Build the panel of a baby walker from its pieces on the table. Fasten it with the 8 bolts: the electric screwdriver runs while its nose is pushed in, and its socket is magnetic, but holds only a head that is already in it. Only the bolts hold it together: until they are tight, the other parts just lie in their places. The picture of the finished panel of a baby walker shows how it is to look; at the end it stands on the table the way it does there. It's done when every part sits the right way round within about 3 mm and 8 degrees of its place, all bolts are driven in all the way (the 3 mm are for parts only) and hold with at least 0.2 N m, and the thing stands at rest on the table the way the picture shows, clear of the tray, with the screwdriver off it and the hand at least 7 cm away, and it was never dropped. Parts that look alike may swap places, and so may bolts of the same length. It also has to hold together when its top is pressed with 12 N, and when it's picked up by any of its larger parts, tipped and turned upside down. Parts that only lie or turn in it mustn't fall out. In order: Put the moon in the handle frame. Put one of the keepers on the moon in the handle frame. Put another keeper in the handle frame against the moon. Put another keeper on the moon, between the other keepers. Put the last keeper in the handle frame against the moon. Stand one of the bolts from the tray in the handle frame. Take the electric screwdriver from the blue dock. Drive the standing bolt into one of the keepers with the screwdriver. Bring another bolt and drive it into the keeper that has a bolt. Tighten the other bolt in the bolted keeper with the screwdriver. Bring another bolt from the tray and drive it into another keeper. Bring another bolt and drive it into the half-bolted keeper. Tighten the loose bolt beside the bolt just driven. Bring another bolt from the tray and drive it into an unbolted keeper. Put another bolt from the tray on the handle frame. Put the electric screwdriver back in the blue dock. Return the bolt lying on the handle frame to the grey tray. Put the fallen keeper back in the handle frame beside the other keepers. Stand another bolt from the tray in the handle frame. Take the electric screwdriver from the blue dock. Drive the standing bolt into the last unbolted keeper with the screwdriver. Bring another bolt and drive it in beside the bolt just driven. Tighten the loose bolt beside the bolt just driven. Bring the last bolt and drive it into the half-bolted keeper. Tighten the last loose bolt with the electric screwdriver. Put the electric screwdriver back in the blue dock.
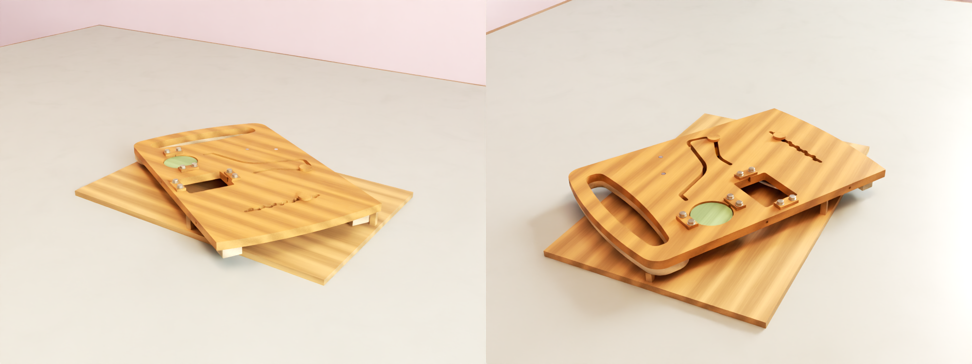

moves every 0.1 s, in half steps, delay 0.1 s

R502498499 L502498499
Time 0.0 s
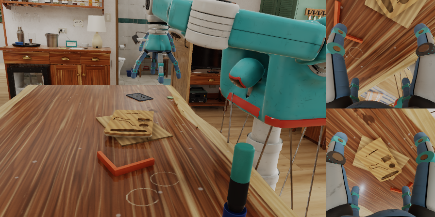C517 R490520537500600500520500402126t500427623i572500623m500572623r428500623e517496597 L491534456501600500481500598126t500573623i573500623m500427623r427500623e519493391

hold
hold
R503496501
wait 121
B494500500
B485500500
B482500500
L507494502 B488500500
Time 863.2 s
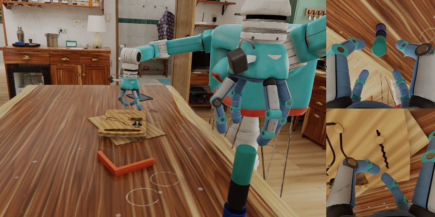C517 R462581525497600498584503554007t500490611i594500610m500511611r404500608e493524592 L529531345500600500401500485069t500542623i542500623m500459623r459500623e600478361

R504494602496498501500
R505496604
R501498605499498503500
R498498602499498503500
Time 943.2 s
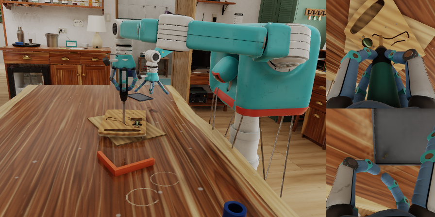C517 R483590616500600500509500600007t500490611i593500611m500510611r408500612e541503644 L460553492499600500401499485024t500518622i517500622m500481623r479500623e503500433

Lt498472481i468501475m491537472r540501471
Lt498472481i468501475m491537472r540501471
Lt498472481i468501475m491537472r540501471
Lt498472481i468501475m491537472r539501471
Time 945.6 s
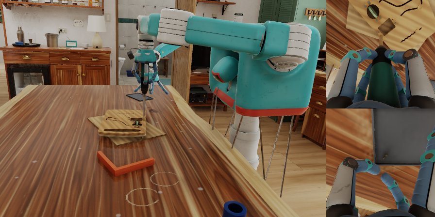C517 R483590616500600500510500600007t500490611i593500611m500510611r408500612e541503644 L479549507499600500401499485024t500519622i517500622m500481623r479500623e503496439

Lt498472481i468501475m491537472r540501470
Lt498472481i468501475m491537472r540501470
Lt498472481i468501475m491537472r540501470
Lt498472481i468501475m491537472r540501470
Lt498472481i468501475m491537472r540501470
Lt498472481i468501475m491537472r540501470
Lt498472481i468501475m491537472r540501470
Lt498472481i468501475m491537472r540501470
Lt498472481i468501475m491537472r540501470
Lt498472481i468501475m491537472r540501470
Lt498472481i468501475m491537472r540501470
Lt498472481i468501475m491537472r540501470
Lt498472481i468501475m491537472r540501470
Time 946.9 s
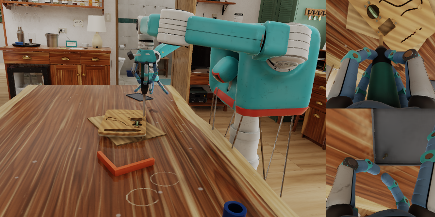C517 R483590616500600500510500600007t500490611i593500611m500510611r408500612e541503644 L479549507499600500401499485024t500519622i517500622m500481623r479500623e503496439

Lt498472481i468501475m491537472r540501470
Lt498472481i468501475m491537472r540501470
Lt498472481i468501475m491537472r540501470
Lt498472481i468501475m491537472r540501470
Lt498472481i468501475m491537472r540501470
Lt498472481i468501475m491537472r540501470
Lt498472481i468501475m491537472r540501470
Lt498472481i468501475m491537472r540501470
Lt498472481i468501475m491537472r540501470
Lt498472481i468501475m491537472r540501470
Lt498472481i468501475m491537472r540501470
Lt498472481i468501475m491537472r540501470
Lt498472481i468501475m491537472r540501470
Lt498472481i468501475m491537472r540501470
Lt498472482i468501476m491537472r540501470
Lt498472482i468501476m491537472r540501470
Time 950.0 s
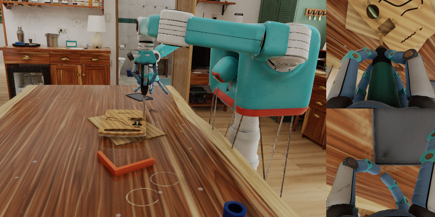C517 R483590616500600500510500600007t500490611i593500611m500510611r408500612e541503644 L479550508499600500401499485024t500519622i517500622m500481623r479500623e503497439

L502498499t498472481i468501476m491537472r540501470
L503498501t498472482i468501476m491537472r540501470
L502498499t498472482i468501476m491537472r540501470
L502500499t498472482i468501476m491537472r540501470
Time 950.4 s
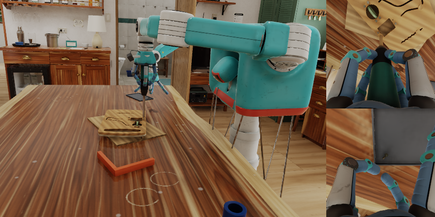C517 R483590616500600500510500600007t500490611i593500611m500510611r408500612e541503644 L479551508499600500401499485024t500519622i517500622m500481623r479500623e503497440

L498500501t498472481i468501476m491537472r540501470
L496500499t498472481i468501476m491537472r540501470
L496498499t498472481i468501476m491537472r540501470
Lt498472481i468501476m491537472r540501470
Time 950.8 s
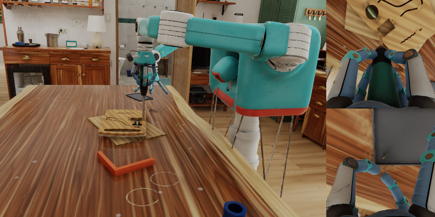C517 R483590616500600500510500600007t500490611i593500611m500510611r408500612e541503644 L478551508500600500401500485024t500518622i517500622m500481623r479500623e503498440

L502498499t498472481i468501475m491537471r540501470
L506498500t498472482i468501476m491538472r540501470
L509498501t498472482i468501476m491537472r540501471
L511498501t498473482i468501476m491537472r540501471
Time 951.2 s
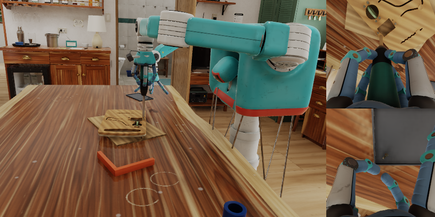C517 R483590616500600500510500600007t500490611i593500611m500510611r408500612e541503644 L479551508500600500401500485024t500519622i517500622m500481623r479500623e503497440

Lt498473482i468501476m491537472r540501470
L506496500t498473482i468501476m491537472r540501470
L502496499t498472482i468501476m491537472r540501470
L498496501t498473482i468501476m491537472r540501470
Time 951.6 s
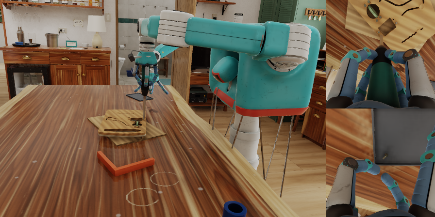C517 R483590616500600500510500600007t500490611i593500611m500510611r408500612e541503644 L480551508499600500401499485024t500519622i517500622m500481623r479500623e503497439

L496498499t498472482i468501476m491537472r540501471
Lt498472481i468501476m491537472r540501470
Lt498472481i468501476m491537472r540501470
Lt498472481i468501476m491537472r540501470
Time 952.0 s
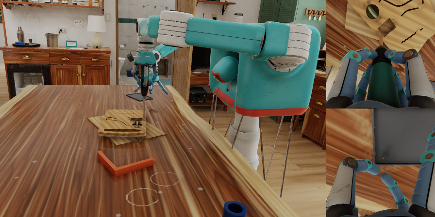C517 R483590616500600500510500600007t500490611i593500611m500510611r408500612e541503644 L479551508500600500401500485024t500519622i517500622m500481623r479500623e503497439

Lt498472482i468501476m491537472r540501471
Lt498472481i468501476m491537472r540501470e501486502
Lt498472481i468501476m491537472r540501470
L502500499t498472481i468501476m491537472r540501470
L502502499t498472481i468501476m491537472r540501470
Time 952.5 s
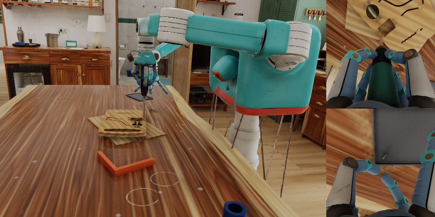C517 R483590616500600500510500600007t500490611i593500611m500510611r408500612e541502643 L479551508500600500401500485024t500519622i517500622m500481623r479500623e504496440

L500502500t498472482i468501476m491537472r540501471
L500504500t498472482i468501476m491537472r540501471
Lt498472481i468501476m491537472r540501470
L502502499t498472481i468501476m491537472r540501470
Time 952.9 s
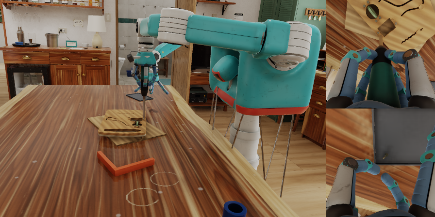C517 R483590616500600500510500600007t500490611i593500611m500510611r408500612e541502643 L479552508500600500401500485024t500518622i517500622m500481623r479500623e504496440

Lt498472482i468501476m491537472r539501471
L502504499t498473482i468501476m491537472r539501471
Lt498472482i468501476m491537472r540501470
Lt498472481i468501476m491537472r540501470
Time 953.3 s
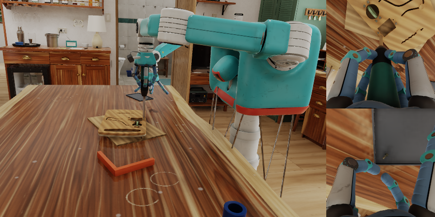C517 R483590616500600500510500600007t500490611i593500611m500510611r408500612e541502643 L479552508499600500401499485024t500519622i517500622m500481623r479500623e503496439

Lt498472482i468501476m491537472r540501471
Lt498472482i468501476m491537472r539501471
L500504500t498472482i468501476m491537472r539501471
Lt498472482i468501476m491537472r540501470
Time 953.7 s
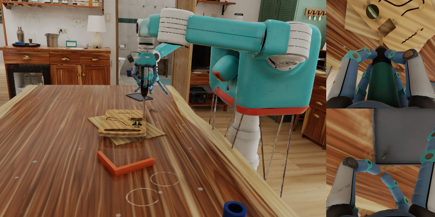C517 R483590616500600500510500600007t500490611i593500611m500510611r408500612e541502643 L479552508499600500401499485024t500518622i517500622m500481623r479500623e503496439

Lt498472482i468501476m491537472r540501470
Lt498472481i468501476m491537472r540501470
Lt498472482i468501476m491537472r539501471
L502504499t498472482i468501476m491537472r539501471
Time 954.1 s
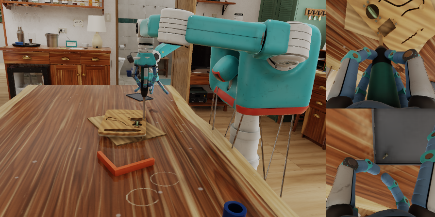C517 R483590616500600500510500600007t500490611i593500611m500510611r408500612e541502643 L479552508500600500401500485024t500518622i517500622m500481623r479500623e503496440

Lt498472482i468501476m491537472r540501470
Lt498473482i468501476m491537472r540501470
Lt498473482i468501476m491537472r540501470
Lt498472482i468501476m491537472r539501471
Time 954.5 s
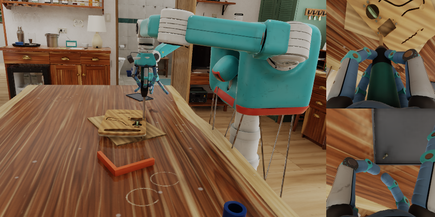C517 R483590616500600500510500600007t500490611i593500611m500510611r408500612e541502643 L479553508499600500401499485024t500519622i517500622m500481623r479500623e503496440

L502504499t498472482i468501476m491537472r539501471
Lt498472481i468501476m491537472r540501470
Lt498473482i468501476m491537472r540501470
Lt498473482i468501476m491537472r540501471
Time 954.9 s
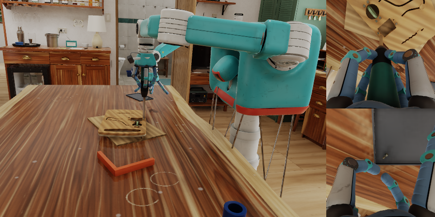C517 R483590616500600500510500600007t500490611i593500611m500510611r408500612e541502643 L479553508499600500401499485024t500518622i517500622m500481623r479500623e503497439

L500504500t498472482i468501476m491537472r539501471
Lt498472482i468501476m491537472r539501471
Lt498472482i468501476m491538472r540501470
Lt498472482i468501476m491538472r540501470
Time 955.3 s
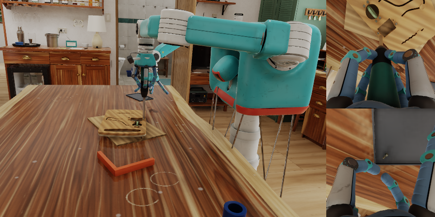C517 R483590616500600500510500600007t500490611i593500611m500510611r408500612e541502643 L479553508499600500401499485024t500518622i517500622m500481623r479500623e503497440

Lt498472481i468501476m491538471r540501470
Lt498472481i468501476m491538471r539501470
L502504499t498473482i468501476m491538472r539501472
Lt498473482i468501476m491538471r539501471
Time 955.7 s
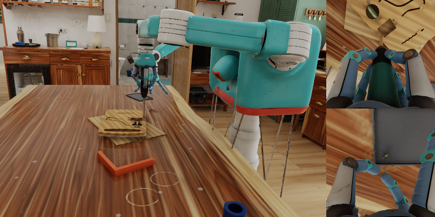C517 R483590616500600500510500600007t500490611i593500611m500510611r408500612e541502643 L479553508499600500401499484024t500518622i517500622m500481623r479500623e503497440

Lt498473482i468501476m491537471r539501470
Lt498473482i468501476m491537472r539501471
Lt498473482i468501476m491537472r539501471
Lt498472482i468501476m491537472r539501471
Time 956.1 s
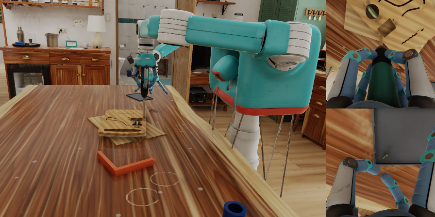C517 R483590616500600500510500600007t500490611i593500611m500510611r408500612e541502643 L479553508499600500401499485024t500519622i517500622m500481623r479500623e503497439

Lt498472482i468501476m491538472r539501471e501484504
Lt498473482i468501476m491538472r539501471
L502502499t498473482i468501476m491538471r540501470
L502498499500496500500t498473482i468501476m491538472r539501471
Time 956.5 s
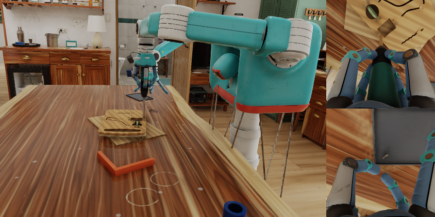C517 R483589616500600500510500600007t500490611i593500611m500510611r408500612e540502643 L479553508499600500401499485024t500519622i517500622m500481623r479500623e504494440

L502490499500494500500t498473482i468501476m491537472r539501471
L503490501498494501500t498473482i468501476m491537472r539501471
L503490501t498472481i468501476m491537471r540501470
L500490500t498472481i468501476m491537471r539501470
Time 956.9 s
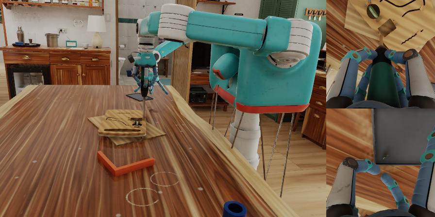C517 R483590616500600500510500600007t500490611i593500611m500510611r408500612e540502643 L479552508499600500402499481024t500519622i517500622m500481623r478500623e504494440

L500488500t498472482i468501476m491538472r539501471
Lt498472481i468501476m491538471r539501471
L503488501t498472481i468501476m491538471r540501470
Lt498472482i468501476m491538472r540501470
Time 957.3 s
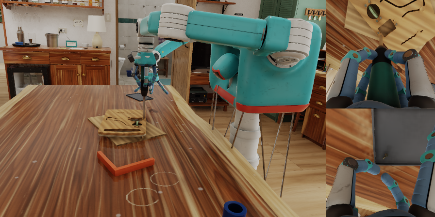C517 R483590616500600500509500600007t500490611i593500611m500510611r408500612e540502643 L479552508499600500402499481024t500519622i517500622m500481623r479500623e504493440

L504490499t498473482i468501476m491538471r540501470
Lt498473482i468501476m491538471r540501470
Lt498472482i468501476m491537471r539501471
L503492501t498472481i468501476m491537471r539501471
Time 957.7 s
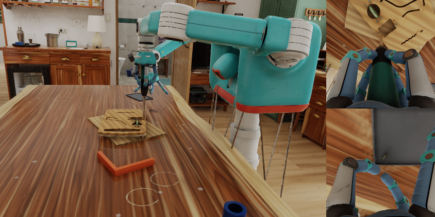C517 R483590616500600500510500600007t500490611i593500611m500510611r408500612e541502643 L479551508499600500402499481024t500519622i517500622m500481623r479500623e504493440

Lt498472481i468501476m491537471r540501470
Lt498473482i468501476m491538472r540501470
Lt498473482i468501476m491538471r540501470
Lt498472481i468501476m491538471r540501470
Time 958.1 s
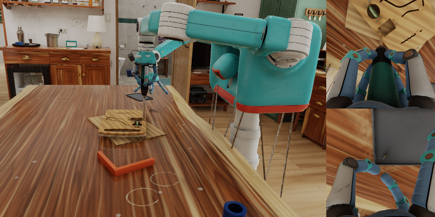C517 R483590616500600500510500600007t500490611i593500611m500510611r408500612e540502643 L479551508499600499402499481024t500519622i517500622m500481623r479500623e504493440

Lt498472481i468501476m491537471r540501470
L501494497500502500500t498473482i468501476m491538471r540501470
L501494497500504500500t498473482i468501476m491538471r540501470
L502496499500504500500t498472482i468501476m491538471r540501470
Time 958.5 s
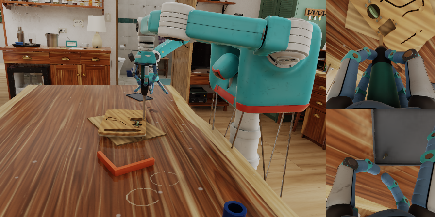C517 R483590616500600500510500600007t500490611i593500611m500510611r408500612e540502643 L479551507499600499402499482024t500519622i517500622m500481623r479500623e504493440

L503496501500504500500t498472481i468501476m491537471r540501470
Lt498473482i468501476m491538471r540501470
L503494501500498500500t498473482i468501476m491538471r540501470
L502494499500496500500t498472482i468501476m491538471r540501470
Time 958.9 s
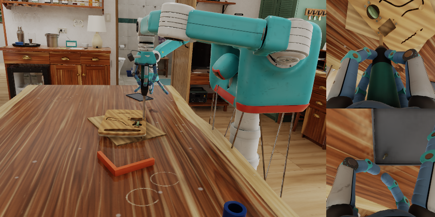C517 R483590616500600500510500600007t500490611i593500611m500510611r408500612e540502643 L479551508499600499401499484024t500519622i517500622m500481623r479500623e504493440

L502494499500494500500t498472481i468501476m491537471r540501470
Lt498473482i468501476m491538471r540501470
Lt498473482i468501476m491538471r540501470
Lt498472482i468501476m491538471r540501470
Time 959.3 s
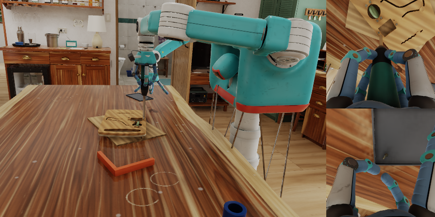C517 R483590616500600500510500600007t500490611i593500611m500510611r408500612e540502643 L479551508500600499402499481024t500519622i517500622m500481623r479500623e504493440

Lt498472481i468501476m491537471r540501470
Lt498473482i468501476m491538471r540501470
Lt498473482i468501476m491538471r540501470
Lt498472482i468501476m491538471r540501470
Lt498472481i468501476m491537471r540501470
L501490497500504500500t498473482i468501476m491538471r540501470
L503486495500508500500t498473482i468501476m491538471r540501470
L502488487t498472482i468501476m491538471r540501470
L501492479t498472481i468501476m491537471r540501470
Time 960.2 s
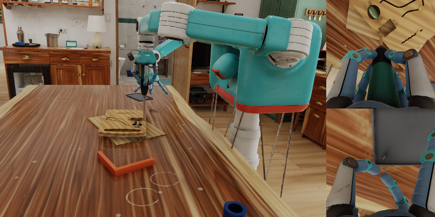C517 R483590616500600500510500600007t500490611i593500611m500510611r408500612e540502643 L479550507500600499401499484024t500519622i517500622m500481623r479500623e504492439

L501496483500502500500t498473482i468501476m491538471r540501470
L500500494t498473482i468501476m491538471r540501470
Lt498472482i468501477m491538472r540501470
Lt498472482i468501477m491537472r540501470
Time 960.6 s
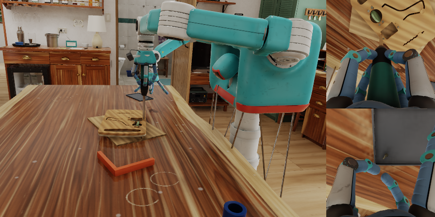C517 R483590616500600500510500600007t500490611i593500611m500510611r408500612e540502643 L479550504500600499401500485024t500519622i517500622m500481623r479500623e504493436

Lt498473482i468501476m491538471r540501470
Lt498472481i468501476m491538471r540501469
Lt498472481i468501476m491538471r540501469
Lt498472482i468501476m491538471r540501470
L502498499t498473482i468501476m491538471r540501470
L502502499t498473482i468501476m491538471r540501470
L503504501t498472481i468501476m491538471r540501469
